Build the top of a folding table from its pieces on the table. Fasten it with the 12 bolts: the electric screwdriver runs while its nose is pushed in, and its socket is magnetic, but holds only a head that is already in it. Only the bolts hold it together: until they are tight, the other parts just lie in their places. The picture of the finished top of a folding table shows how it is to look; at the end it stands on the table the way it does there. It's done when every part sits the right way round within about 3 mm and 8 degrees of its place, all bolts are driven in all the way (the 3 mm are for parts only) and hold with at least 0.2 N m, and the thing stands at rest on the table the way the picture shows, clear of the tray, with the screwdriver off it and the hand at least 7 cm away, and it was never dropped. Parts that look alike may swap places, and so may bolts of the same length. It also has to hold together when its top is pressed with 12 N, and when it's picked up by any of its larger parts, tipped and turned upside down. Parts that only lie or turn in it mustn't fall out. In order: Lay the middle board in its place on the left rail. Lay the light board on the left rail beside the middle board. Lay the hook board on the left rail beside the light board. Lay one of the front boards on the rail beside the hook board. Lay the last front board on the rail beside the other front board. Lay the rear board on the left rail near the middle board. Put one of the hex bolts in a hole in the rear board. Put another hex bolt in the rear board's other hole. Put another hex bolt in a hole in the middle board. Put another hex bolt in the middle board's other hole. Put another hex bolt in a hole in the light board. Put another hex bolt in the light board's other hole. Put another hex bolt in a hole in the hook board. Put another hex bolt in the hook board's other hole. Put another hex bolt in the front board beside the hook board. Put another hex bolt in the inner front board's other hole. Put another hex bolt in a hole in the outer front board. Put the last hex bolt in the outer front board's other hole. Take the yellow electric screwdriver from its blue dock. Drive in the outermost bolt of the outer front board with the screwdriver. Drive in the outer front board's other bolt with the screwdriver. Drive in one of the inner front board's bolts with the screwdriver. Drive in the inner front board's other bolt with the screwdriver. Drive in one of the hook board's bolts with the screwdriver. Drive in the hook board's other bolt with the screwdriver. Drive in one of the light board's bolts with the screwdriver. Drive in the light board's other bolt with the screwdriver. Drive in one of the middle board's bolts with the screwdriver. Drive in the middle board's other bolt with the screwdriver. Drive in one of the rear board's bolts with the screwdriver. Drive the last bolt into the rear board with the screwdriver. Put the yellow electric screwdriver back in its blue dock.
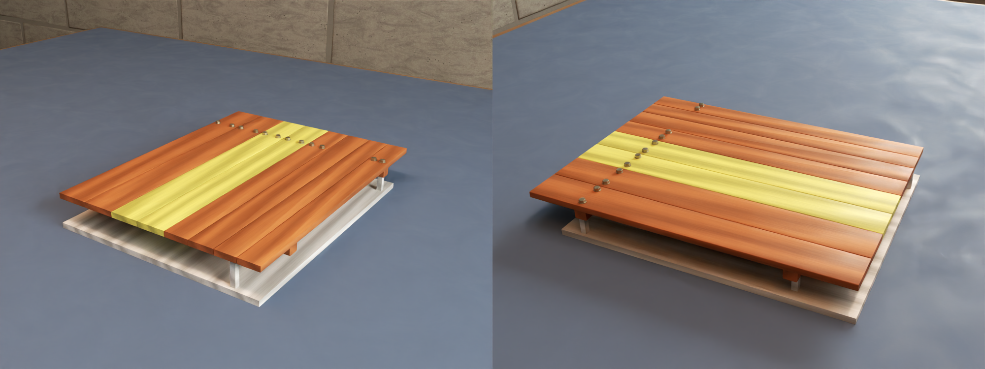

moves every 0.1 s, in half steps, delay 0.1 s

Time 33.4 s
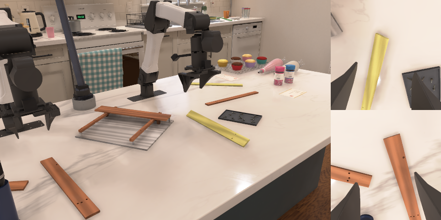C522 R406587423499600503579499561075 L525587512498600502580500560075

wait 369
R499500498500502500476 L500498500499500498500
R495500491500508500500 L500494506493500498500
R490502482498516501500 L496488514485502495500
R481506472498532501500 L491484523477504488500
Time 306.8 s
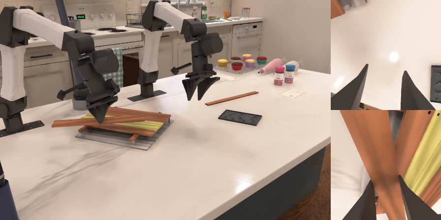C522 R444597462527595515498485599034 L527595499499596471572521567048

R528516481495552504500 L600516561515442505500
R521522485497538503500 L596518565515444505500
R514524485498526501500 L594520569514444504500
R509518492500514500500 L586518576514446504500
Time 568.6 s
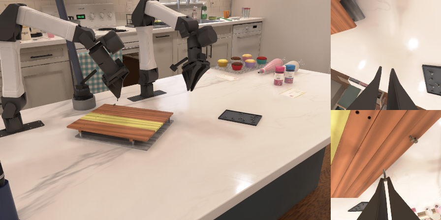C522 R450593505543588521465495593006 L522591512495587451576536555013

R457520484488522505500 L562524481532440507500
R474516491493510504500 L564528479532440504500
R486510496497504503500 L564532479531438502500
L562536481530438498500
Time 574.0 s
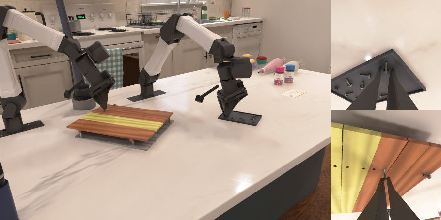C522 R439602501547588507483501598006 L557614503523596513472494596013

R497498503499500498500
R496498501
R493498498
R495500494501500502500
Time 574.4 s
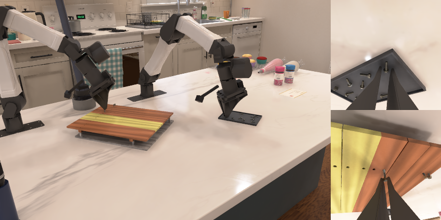C522 R439602501547588507483502598006 L557614503523596513472494596013

R499502496
R502504496
R502504499
R500502503499500498500
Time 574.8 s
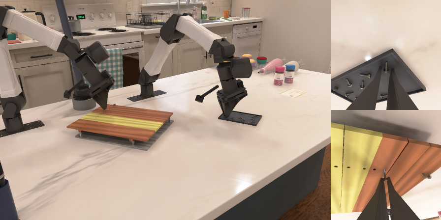C522 R439602501547588507482501598006 L557614503523596513472494596013

R500502503499500490500
R500500500501502483500
R498500501501502480500
R498498501502500477500
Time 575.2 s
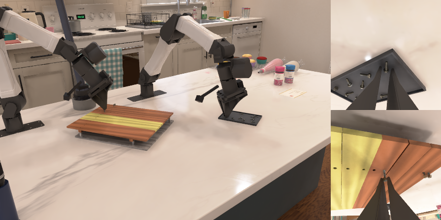C522 R439602501554584508483502599006 L557614503523596513472494596013

R498498501502500477500
R497500500501500480500
R497506500501500492500
R497510500
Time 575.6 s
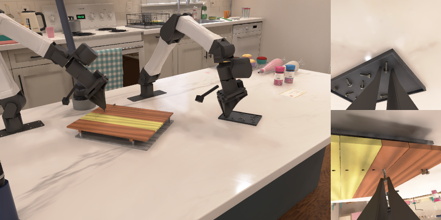C522 R439602501564576509483502599006 L557614503523596513472494596013

R496510501
hold
hold
hold
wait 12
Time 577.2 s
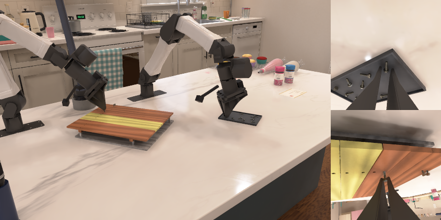C522 R439603501565576509483502599006 L557614503523596513472494596013

R497502500 L500510503
R502496499499500498500 L498506501501500502500
R503494500500500497514 L498504501501500502497
R503494503500500497504
L500504500501500502497
hold
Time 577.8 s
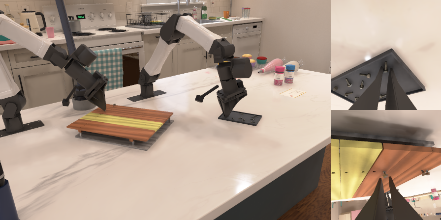C522 R439603501565576509484502599010 L557614503523596513472494596006

L501504502500500500500
hold
hold
hold
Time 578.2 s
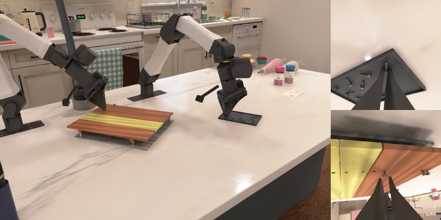C522 R439603501565576509483502599010 L558614503524596513472494596006

L498504501
hold
hold
hold
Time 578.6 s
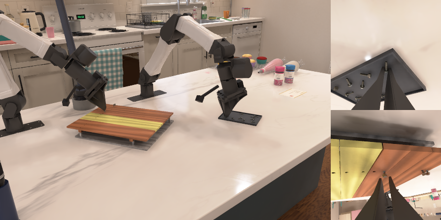C522 R439603501565576509483502599010 L557614503523596513472494596006

hold
hold
L500496500
L499488498500502500500
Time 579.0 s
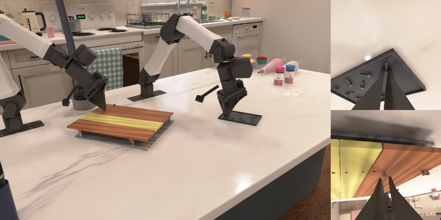C522 R439603501565576509483502599010 L557614503523596513472494596006

L501480502498506501500
L504478505497514503500
L504474499495528504500
L506476498493540504500
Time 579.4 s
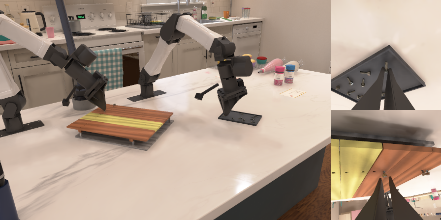C522 R439603501565576509483502599010 L557612503522597511479493598006

L505482503492554507500
L507492508492564507500
L508498509492566507500
L511498509493566504500
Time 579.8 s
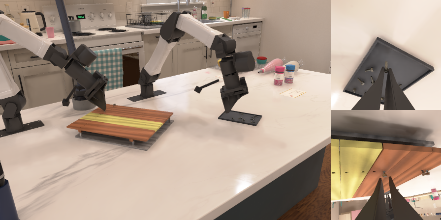C522 R439603501565576509483502599010 L558610504520598499517497599006

L514498507493566501500
L515500505492560499500
L513504502492550499500
L513508502493538498500
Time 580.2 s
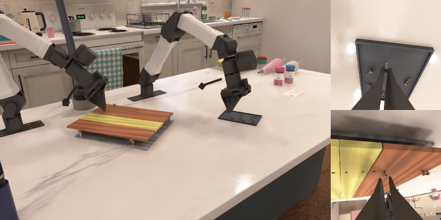C522 R439603501565576509483502599010 L561611506515598487557502582006

L507516502496522498500
L503522503500510500500
L500520503501504502500
L501514502
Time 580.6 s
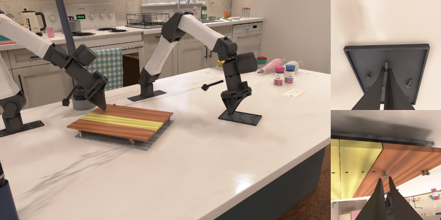C522 R439603501565576509483502599010 L561614506513598484568503574006

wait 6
L498508501
L500502500500500500500
L504498502499500498507
hold
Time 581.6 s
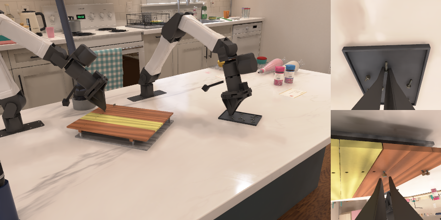C522 R439603501565576509483502599010 L562614506514598484568502573009

hold
L500498500500500500500
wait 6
L502492499
L502486499
L498486501503496503500
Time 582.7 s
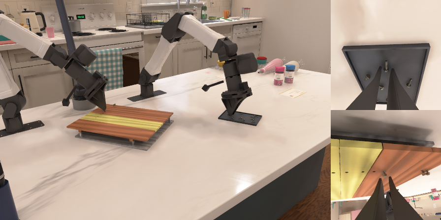C522 R439603501565576509483502599010 L562614506514598484568502573013

L494490502507492508500
L493490504512488511500
R503496500 L490490506515484514500
L488494510515484514500
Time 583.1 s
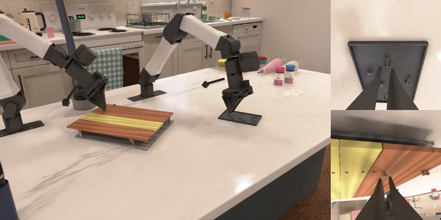C522 R439603501565576509484502599010 L561611506509599490563502577013

L488496510515484511503
L491498505511490506500
L497498505507492505497
hold
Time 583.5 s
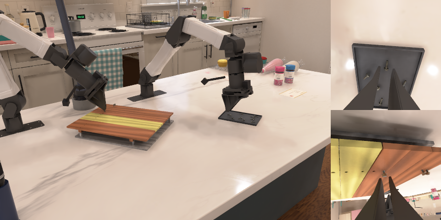C522 R439603501565575509483502599010 L559610508503600498556500583016

hold
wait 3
L498510504504498502503
hold
L498508504501500502497
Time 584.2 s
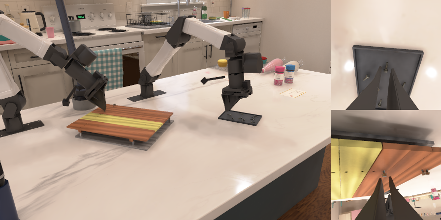C522 R439603501565575509483502599010 L559609508502600499555500583016

hold
hold
hold
hold
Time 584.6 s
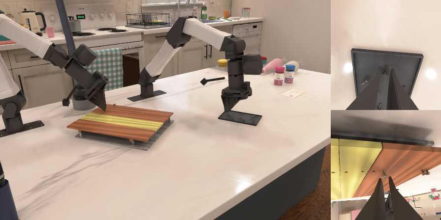C522 R439603501565575509483502599010 L558610508502600499555500583013

hold
L500500500502500499503
hold
L501500502500498500497
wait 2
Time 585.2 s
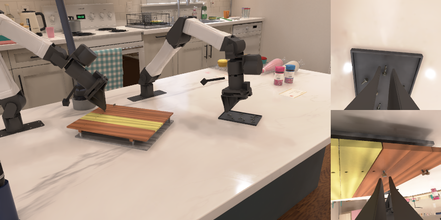C522 R439603501565575509483502599010 L559610508502600499555499584013

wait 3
L500500500500500500503
hold
hold
L500500500500500500497
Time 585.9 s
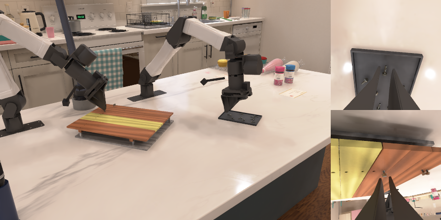C522 R439603501565575509483502599010 L558610508502600500555499584016

hold
hold
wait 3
L500500500500500500503
L500500500500500500503
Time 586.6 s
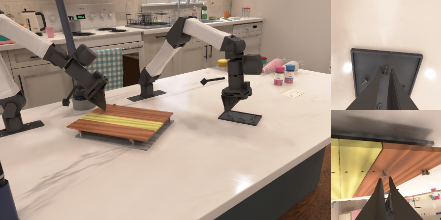C522 R439603501565575509483502599010 L558610508502600500555499584013

L500500500500500500497
hold
hold
hold
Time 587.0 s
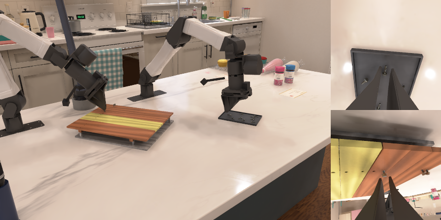C522 R439603501565575509483502599010 L558610508502600500555499584013

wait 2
L501502502500498500503
L503504503500496500500
L501508502499494498497
L503510500497494500500
L503510500
